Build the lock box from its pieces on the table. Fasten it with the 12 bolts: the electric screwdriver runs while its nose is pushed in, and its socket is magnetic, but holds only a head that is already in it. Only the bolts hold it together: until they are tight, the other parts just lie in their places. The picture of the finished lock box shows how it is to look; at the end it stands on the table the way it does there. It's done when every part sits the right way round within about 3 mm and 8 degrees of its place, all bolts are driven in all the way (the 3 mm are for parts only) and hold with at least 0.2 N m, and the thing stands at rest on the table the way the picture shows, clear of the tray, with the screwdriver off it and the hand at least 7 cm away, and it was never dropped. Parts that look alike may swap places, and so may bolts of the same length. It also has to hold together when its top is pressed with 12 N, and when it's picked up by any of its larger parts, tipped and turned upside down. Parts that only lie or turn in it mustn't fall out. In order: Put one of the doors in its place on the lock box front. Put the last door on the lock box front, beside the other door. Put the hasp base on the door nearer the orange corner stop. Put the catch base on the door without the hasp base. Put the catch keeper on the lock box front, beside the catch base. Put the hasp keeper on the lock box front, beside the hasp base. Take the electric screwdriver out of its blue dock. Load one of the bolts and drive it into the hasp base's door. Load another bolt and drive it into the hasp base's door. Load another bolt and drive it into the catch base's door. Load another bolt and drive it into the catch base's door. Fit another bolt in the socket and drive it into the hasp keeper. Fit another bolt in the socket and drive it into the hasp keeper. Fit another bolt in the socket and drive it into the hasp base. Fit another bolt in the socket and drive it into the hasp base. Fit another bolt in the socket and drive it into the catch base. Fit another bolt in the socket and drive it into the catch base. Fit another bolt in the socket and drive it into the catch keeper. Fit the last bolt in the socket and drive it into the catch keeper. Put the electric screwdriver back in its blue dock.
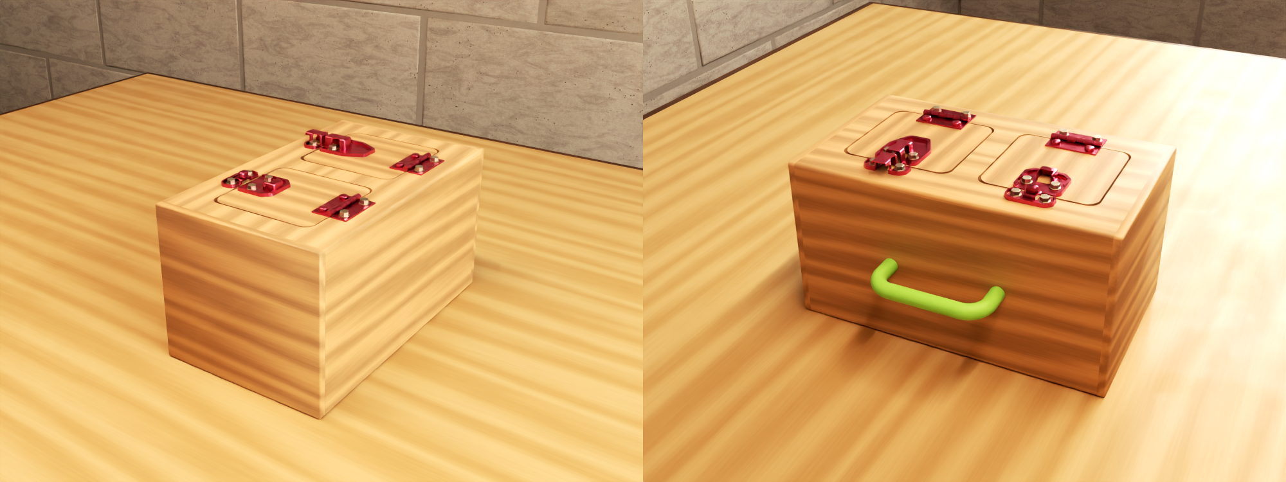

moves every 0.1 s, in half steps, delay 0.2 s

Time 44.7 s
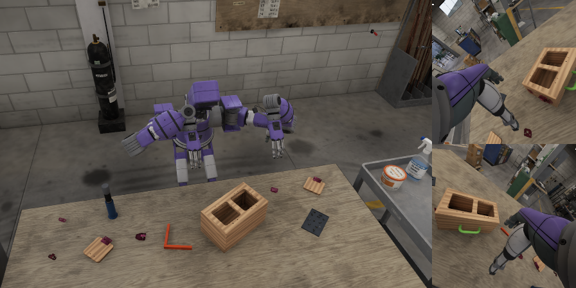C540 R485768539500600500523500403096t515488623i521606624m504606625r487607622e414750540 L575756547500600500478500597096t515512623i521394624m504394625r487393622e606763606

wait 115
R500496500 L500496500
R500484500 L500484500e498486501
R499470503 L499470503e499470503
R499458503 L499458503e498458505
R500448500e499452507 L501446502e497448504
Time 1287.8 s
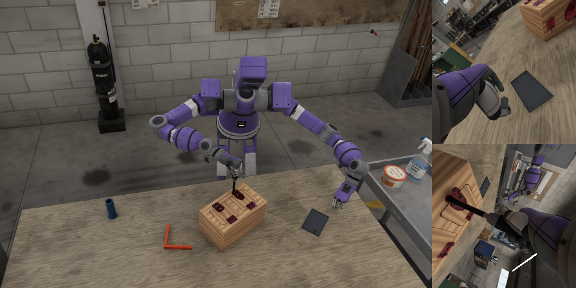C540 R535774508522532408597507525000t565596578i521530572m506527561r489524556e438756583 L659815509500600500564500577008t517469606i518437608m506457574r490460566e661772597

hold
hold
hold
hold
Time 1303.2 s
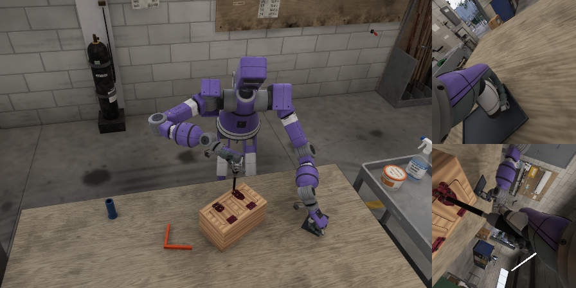C540 R535765508522531408597507525000t565596578i521530573m506527562r489524557e437752582 L636848493501600499431502572000t518460605i519446606m506456564r490458557e633797586

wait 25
L500500500
L500496500
L500488500500502500500
L501482502500508500500
L502482504500516500500
L502488504500524500500
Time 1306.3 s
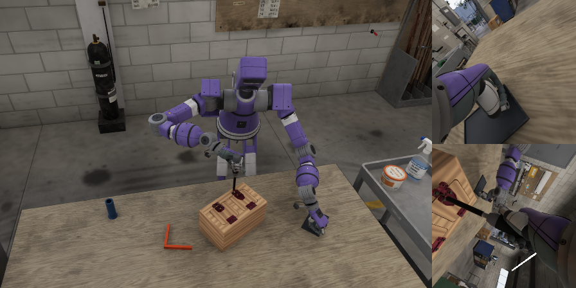C540 R535765508522531408597507525000t565596578i521530573m506527562r489524557e437752582 L636846493501600499433501574000t518460605i519446606m506456564r490458557e634797587

L500494504500530500500
L498498505500534500500
L498500505500536500500
L501500506498538501500
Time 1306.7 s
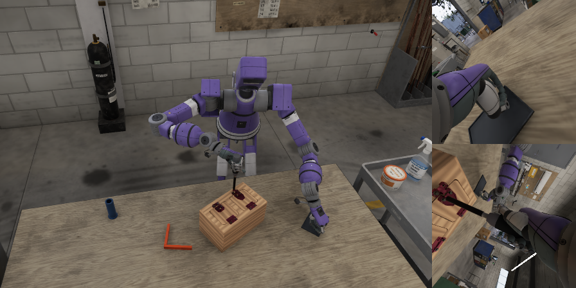C540 R535765508522531408597507525000t565596578i521530573m506527562r489524557e437752582 L636844494501600499450501586000t518460605i519446606m506456564r490458557e639795590

L501498506499538503500
L501500506501536502500
L501500506500536500500
L501500506500536500500
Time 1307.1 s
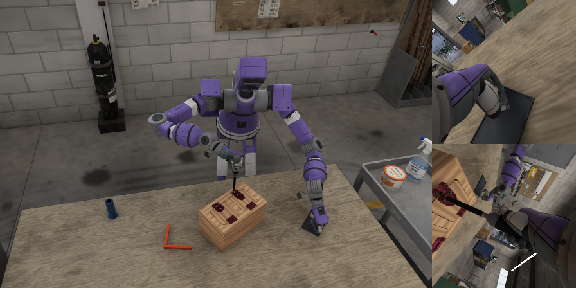C540 R535765508522531408597507525000t565596578i521530573m506527562r489524557e437752582 L636844495501600499476501597000t518460605i519446606m506456564r490458557e645793594

L499500507501538502500
L501500506501538502500i500503499
L500500504500536500500
L500500504500536500500
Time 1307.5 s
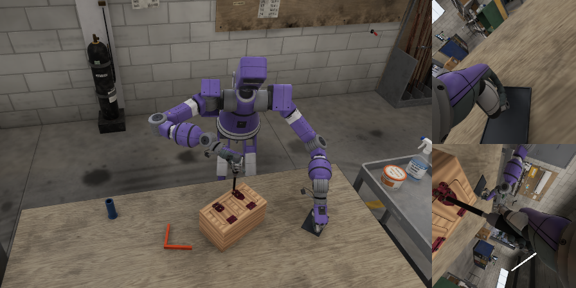C540 R535765508522531408597507525000t565596578i521530573m506527562r489524557e437752582 L635844497500600499504501600000t518460605i519446606m506456564r490458557e649790595

L499500507500538500500t500497499
L501500506500538500500
L501500506500538500500
L499500507501536502500
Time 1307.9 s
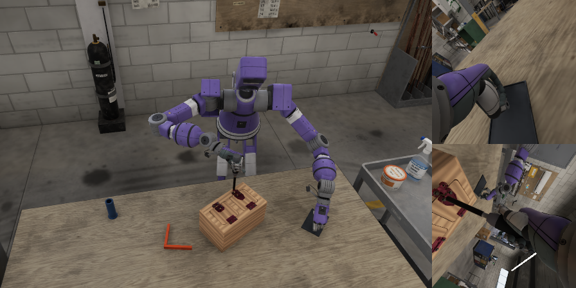C540 R535765508522531408597507525000t565596578i521530573m506527562r489524557e437752582 L635845498501600499531500595000t518460605i519446607m506456564r490458557e650787594

L499500507501536502500
L501500506500538500500
L500500504500536500500
L498502505500536500500
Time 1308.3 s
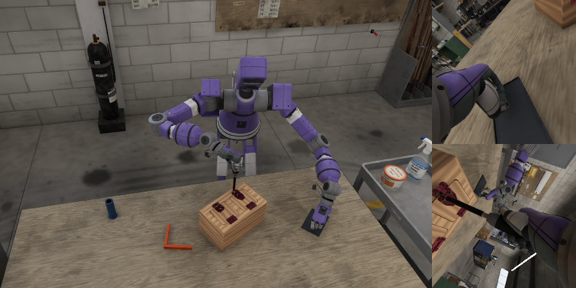C540 R535765508522531408597507525000t565596578i521530573m506527562r489524557e437752582 L635845499500600499556501583000t518460605i519446607m506456564r490458557e649786591

L498500505500538500500
L501500506500536500500
L500502504500534500500
L500504504500528500500
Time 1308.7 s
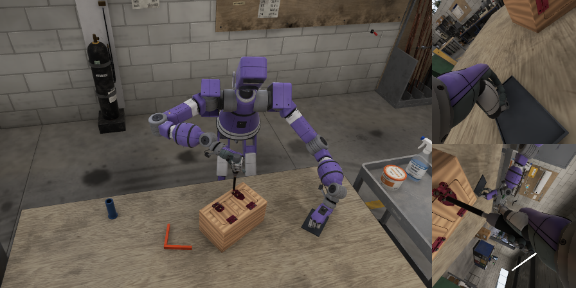C540 R535765508522531408597507525000t565596578i521530573m506527562r489524557e437752582 L635845501499600499577501564000t518460605i519446607m506456564r490458557e646785585

L499508503500520500500
L501514502500512500500
L499516503
L500510500
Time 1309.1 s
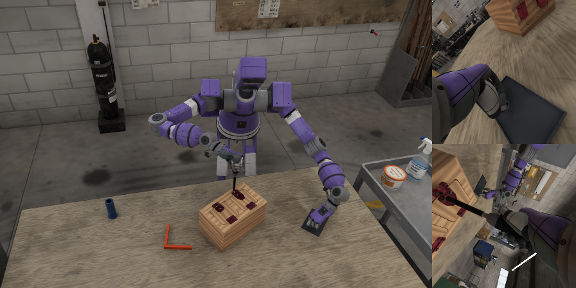C540 R535765508522531408597507525000t565596578i521530573m506527562r489524557e437752582 L635847501499600499586501551000t518460605i519446607m506456564r490458557e642783580

L500506500t500498499i500502499
Lt500499500i500501500
Lt500501500i500499500
Lt500502500i500498500
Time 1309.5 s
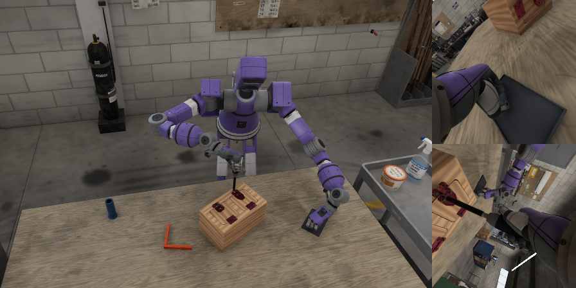C540 R535765508522531408597507525000t565596578i521530573m506527562r489524557e437752582 L635848502499600499586501551000t518460605i519446607m506456564r490458557e641783580

Lt500503500i500497500
Lt500503500i499497500m500500502r500501502
hold
Li499498500
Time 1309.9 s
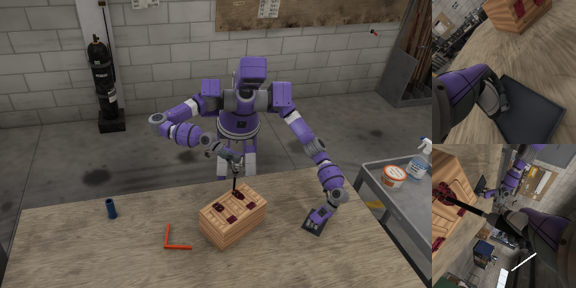C540 R535765508522531408597507525000t565596578i521530573m506527562r489524557e437752582 L635848502499600499586501551000t518463605i519443607m506456564r490458557e641783580

Lt500504500i499496500m500500502r500500501
Lt500505501i499496501m500500502r500501504
Lm500500502r500501505
Li500498501m500500502r500501505
Lm500500502r500500503
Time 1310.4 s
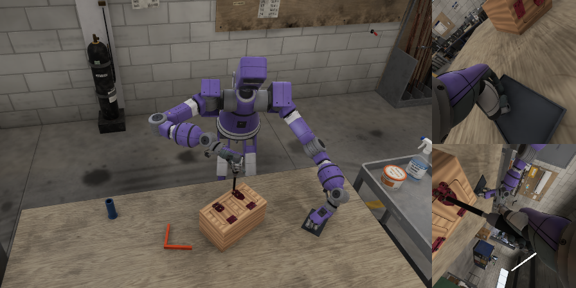C540 R535765508522531408597507525000t565596578i521530573m506527562r489524557e437752582 L635848502499600499586501551005t518467606i518439607m506456567r490459561e641783580

Li500498500m500500502r500500502
Lm500500502
Lm500500502
Li499499501m500500502
Lm500500502
Lm500500502
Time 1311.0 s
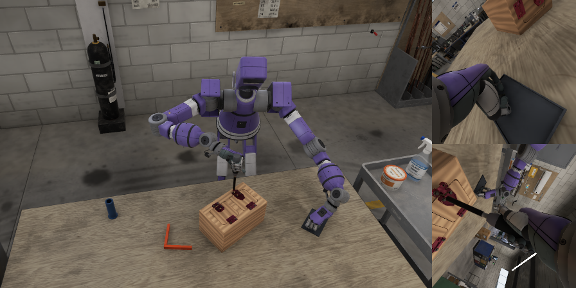C540 R535765508522531408597507525000t565596578i521530573m506527562r489524557e437752582 L635848502499600499586501551007t518468606i518437608m506456572r490460566e641783580

Lm500500502
Lm500500502
Li500500501
L500498500
L500494500
L500486500502498499500
L500478500502496499500i500501499
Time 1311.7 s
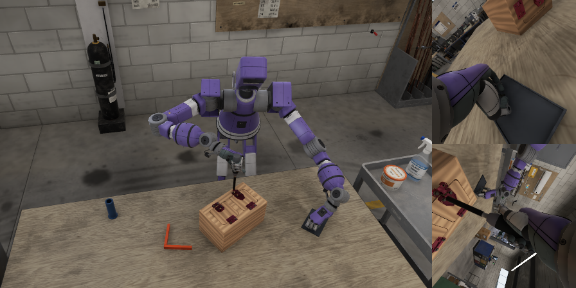C540 R535765508522531408597507525000t565596578i521530573m506527562r489524557e437752582 L635848502499600499586501551007t518469606i518437609m506456574r490460566e642783580

L501478502500488500500
L499484503501478502500e528502531
L497492504501470502500
L499496503502466504500
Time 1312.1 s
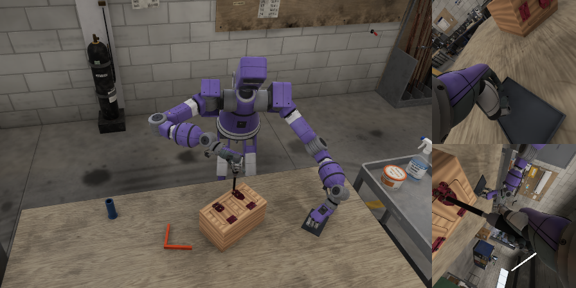C540 R535765508522531408597507525000t565596578i521530573m506527562r489524557e437752582 L635844502499600500581500559007t518469606i518437608m506456574r490460566e646783584

L499498503504464503500
L499498503504462503500
L497498504502462504500
L500498504502462504500
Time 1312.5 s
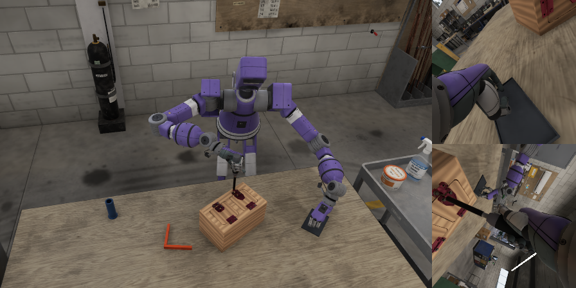C540 R535765508522531408597507525000t565596578i521530573m506527562r489524557e437752582 L634843502497600502562500578007t518469606i518437608m506456574r490460566e650785591

L500498504502464504500
L499498503502464504500
L499498503500462504500
L500498504500464504500
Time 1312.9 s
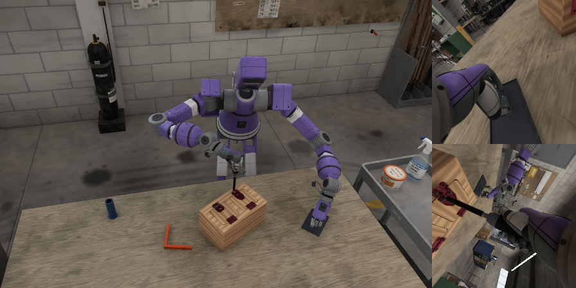C540 R535765508522531408597507525000t565596578i521530573m506527562r489524557e437752582 L634842503494600502538500592007t518469606i518437608m506456574r490460566e653785596

L500498504500464504500
L499500503502462504500
L499498503501462502500
L497498504499464503500
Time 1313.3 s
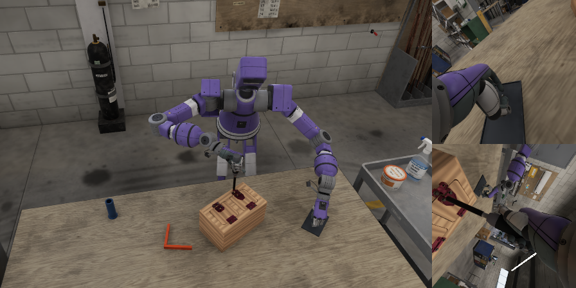C540 R535765508522531408597507525000t565596578i521530573m506527562r489524557e437752582 L634842504491600500511501599007t518469606i518437608m506456574r490460566e655786600

L498498505500462504500
L498498505500462504500
L498500505500462504500
L499498503499462503500
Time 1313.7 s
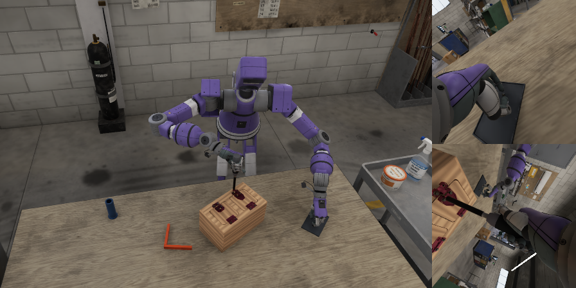C540 R535765508522531408597507525000t565596578i521530573m506527562r489524557e437752582 L634841504489599497483501599007t518469606i518437608m506456574r490460566e654789603

L497498504499464503500e487514501
L497498504499464503500
L500498504499462503500
L498498505499462503500
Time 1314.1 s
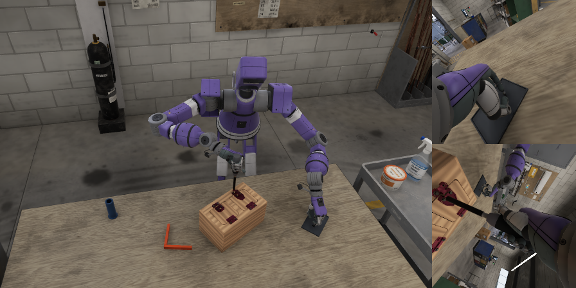C540 R535765508522531408597507525000t565596578i521530573m506527562r489524557e437751582 L634841505488599493457501590007t518469606i518437608m506456574r490460566e651793604

L498498505499464503500
L497498504497464504500
L497498504496464502500
L498498505498464501500
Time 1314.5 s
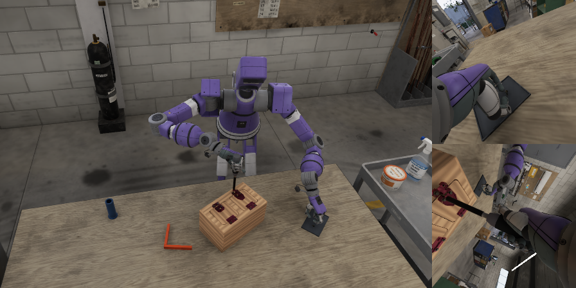C540 R535765508522531408597507525000t565596578i521530573m506527562r489524557e437752582 L633840506488598487433501575007t518469606i518437608m506456574r490460566e646797603

L498498505498462501500
L497498504496464502500
L497500504496464502500e475510485
L498500505498462501500
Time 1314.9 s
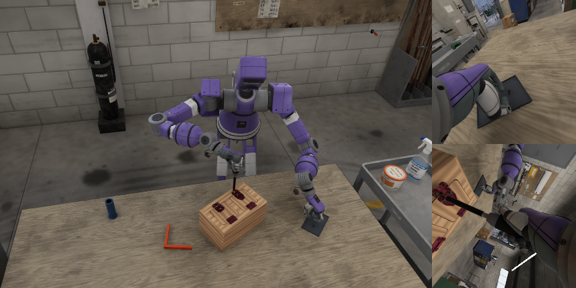C540 R535765508522531408597507525000t565596578i521530573m506527562r489524557e437752582 L633840506490598482416501554007t518469606i518437608m506456574r490460566e640801601

L497498504498464501500
L495498504498464501500
L497498504496462502500
L497500504496462500500
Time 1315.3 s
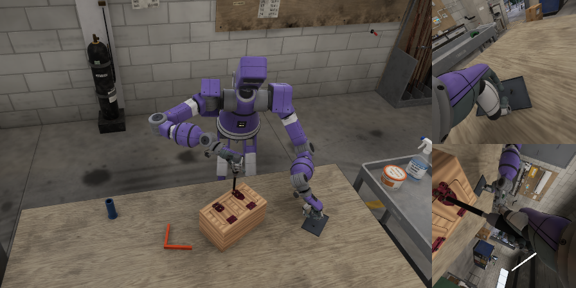C540 R535765508522531408597507525000t565596578i521530573m506527562r489524557e437751582 L633839507495597478404501528007t518469606i518437608m506456574r490460566e634803597

L497500504497464499500
L497498504497464499500
L495496504497464499500
L495498504497466499500
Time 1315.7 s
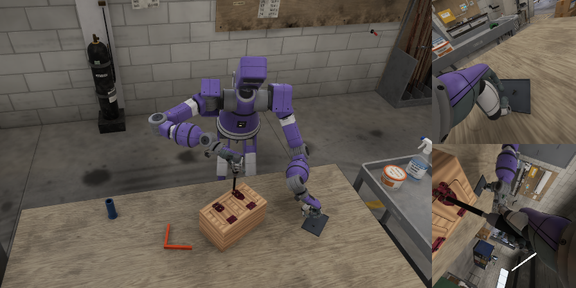C540 R535765508522531408597507525000t565596578i521530573m506527562r489524557e437751582 L632839508501597474400501501007t518469606i518437608m506456574r490460566e626805593

L497498504497472499500e482498480
L499500503498480501500
L500500500500490500500
hold
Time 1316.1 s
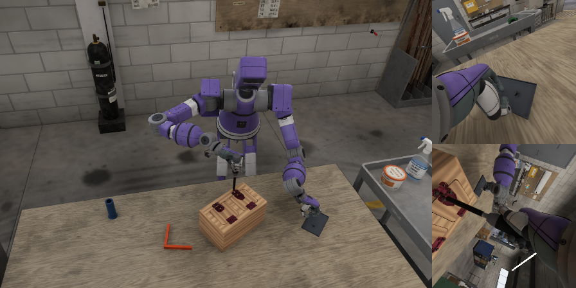C540 R535765508522531408597507525000t565596578i521530573m506527562r489524557e437752582 L632839509507596473402501480007t518469606i518437608m506456574r490460566e622805589

hold
L500500500500500500500
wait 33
L501500497
hold
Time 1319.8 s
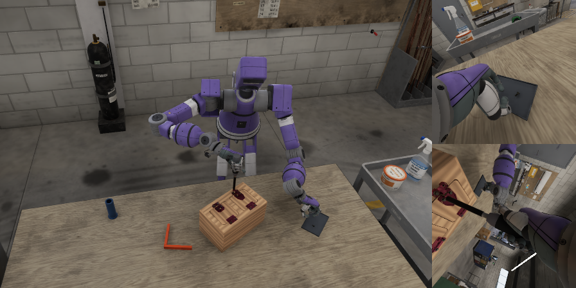C540 R535765508522531408597507525000t565596578i521530573m506527562r489524557e437752582 L632839508507596473402501478007t518469606i518437608m506456574r490460566e621805588

hold
L499500498
hold
hold
hold
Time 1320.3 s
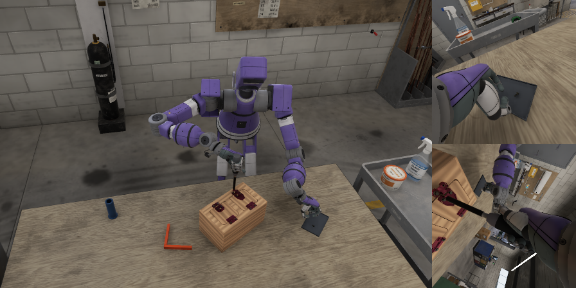C540 R535765508522531408597507525000t565596578i521530573m506527562r489524557e437752582 L632839508507596474402501478007t518469606i518437608m506456574r490460566e621805588

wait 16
L502500499
L503504496
L506508489
L509516481
L511522477500502500500
L510524480
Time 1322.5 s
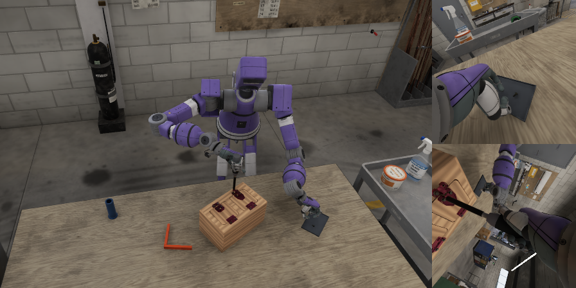C540 R535765508522531408597507525000t565596578i521530573m506527562r489524557e437752582 L633840506507596474402501478007t518469606i518437608m506456574r490460566e620804586

L510522484
L507520490
L503516496
L500510500
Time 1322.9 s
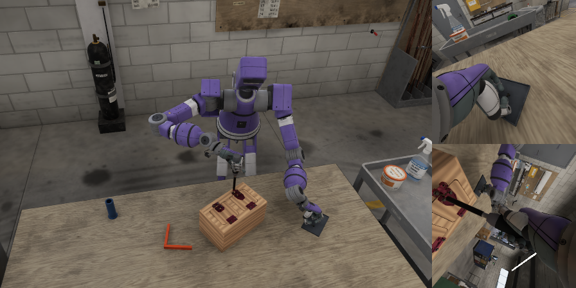C540 R535765508522531408597507525000t565596578i521530573m506527562r489524557e437752582 L635845502507596474402502479007t518469606i518437608m506456574r490460566e619803584

L500506500
hold
hold
hold
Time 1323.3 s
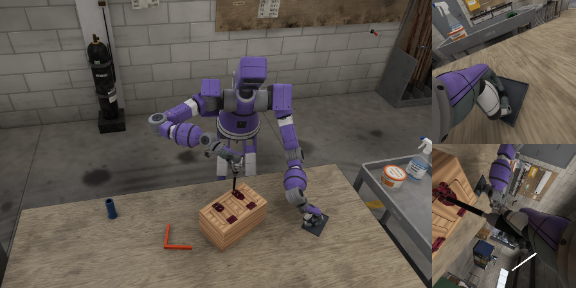C540 R535765508522531408597507525000t565596578i521530573m506527562r489524557e437752582 L635847502507596474402502479007t518469606i518437608m506456574r490460566e619803584

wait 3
L501502502
L501504502
L500504500
hold
L500502500
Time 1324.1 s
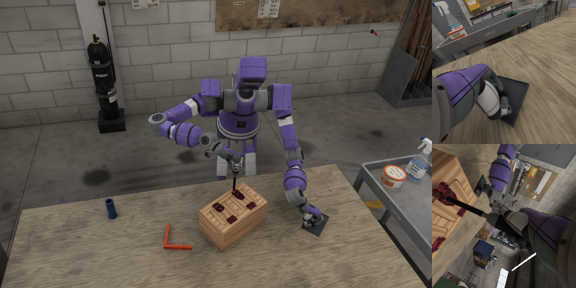C540 R535765508522531408597507525000t565596578i521530573m506527562r489524557e437752582 L635848502507596474402502479007t518469606i518437608m506456574r490460566e619803584

L500504500
hold
hold
hold
hold
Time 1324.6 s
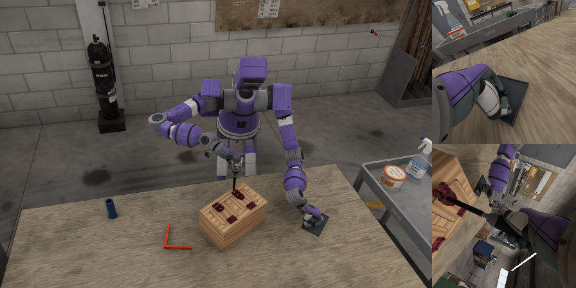C540 R535765508522531408597507525000t565596578i521530573m506527562r489524557e437752582 L635848502507596474402501479007t518468606i518437608m506456574r490460566e618803584

Lt500501501e481510507
hold
hold
Lt499501501
hold
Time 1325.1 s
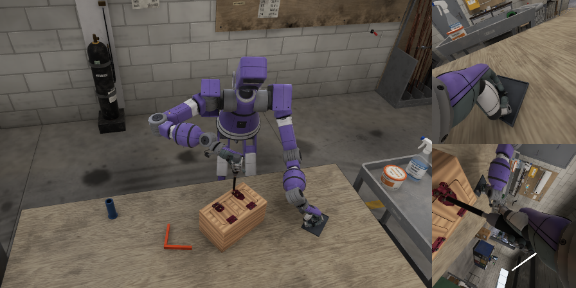C540 R535765508522531408597507525000t565596578i521530573m506527562r489524557e437752582 L635848502507596473402501479006t518468606i518437608m506456574r490460566e616804584

Lt499500501i500501500
Lt500497499i501503499m500500499r500500499
Lt500496498i501504498m500500497r500500497
L500502500500500500500i501504498
Lt500497499m500500497r500500497
Li500502500m500500497r500500497
Lm500500497
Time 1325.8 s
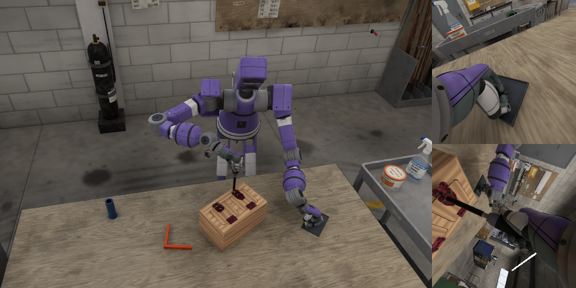C540 R535765508522531408597507525000t565596578i521530573m506527562r489524557e437752582 L635848502507596474402501479000t518464604i519441606m506456571r490460563e616804584

Lt500499500m500500497r500500497
Lt500498500i500502500m500500497r500499497
Lm500500497
Lm500499498
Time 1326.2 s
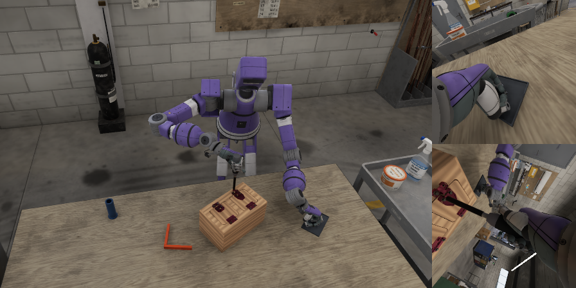C540 R535765508522531408597507525000t565596578i521530573m506527562r489524557e437752582 L635848502507596473402501479000t518462604i519443606m506456567r490460559e616804584

Lt500498500i500502500m500499498r500499499
hold
Li500502500r499499499
Lt500498500
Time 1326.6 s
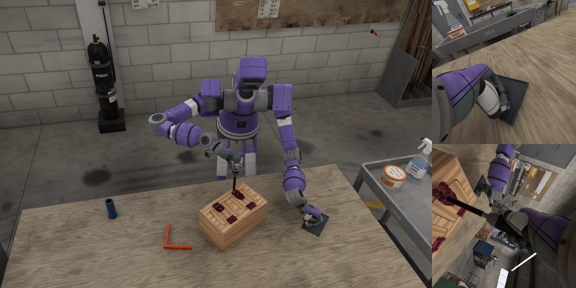C540 R535765508522531408597507525000t565596578i521530573m506527562r489524557e437752582 L635848502507596473402501479000t518461604i519445606m506455564r490458557e616804584

Li500502500
Li500502499
Lt500498499i500503499
Lt500497499
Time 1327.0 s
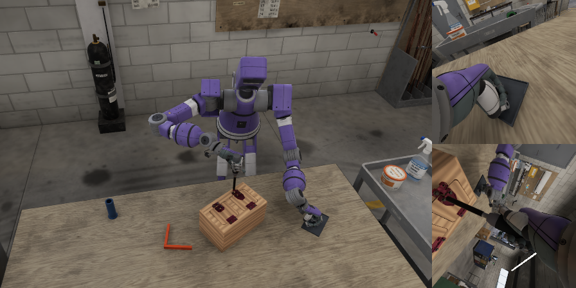C540 R535765508522531408597507525000t565596578i521530573m506527562r489524557e437752582 L635848502507596473402501479000t518460605i519445607m506455564r489458557e616804584

hold
hold
hold
Li501503498
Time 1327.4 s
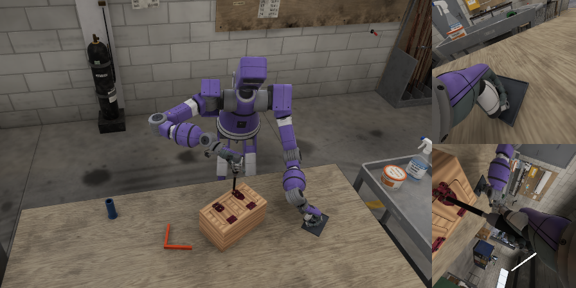C540 R535765508522531408597507525000t565596578i521530573m506527562r489524557e437752582 L635848502507596473402501479000t518460605i519445607m506455564r489458557e616804584

hold
hold
hold
hold
hold
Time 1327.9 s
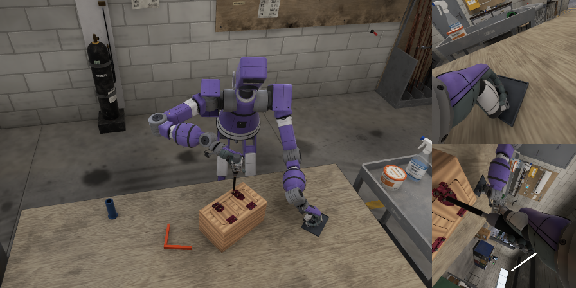C540 R535765508522531408597507525000t565596578i521530573m506527562r489524557e437752582 L635848502507596473402501479000t518460605i519445607m506455564r489458557e616804584

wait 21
Lt501497499
hold
hold
hold
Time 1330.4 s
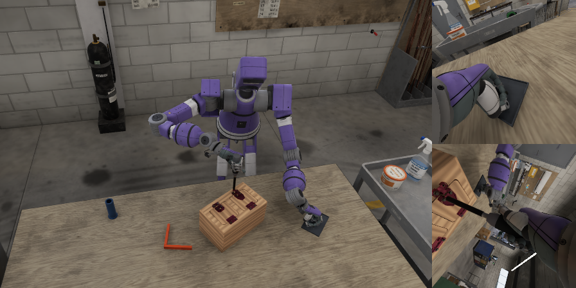C540 R535765508522531408597507525000t565596578i521530573m506527562r489524557e437752582 L635848502507596473402501479000t518460605i519445607m506455564r489458557e616804584

R501498502503500501500
R504498505503502501500 L501498502
R511498506505506502500 L501494502
R522500514510512502500 L501488502500504500500
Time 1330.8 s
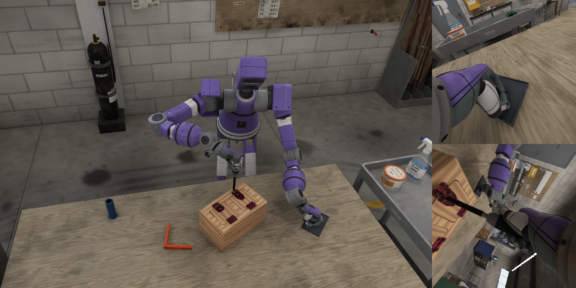C540 R535765508521532408597507525000t565596578i521530573m506527562r489524557e438752582 L635848502507596473402501479000t518460605i519445607m506455564r489458557e616804585

R532498521512516501500 L499484503500506500500
R539496528514522502500 L498486505500512500500
R549494534516530501500 L496486506500520500500
R554496536518532501500 L495492509500526500500i500503499
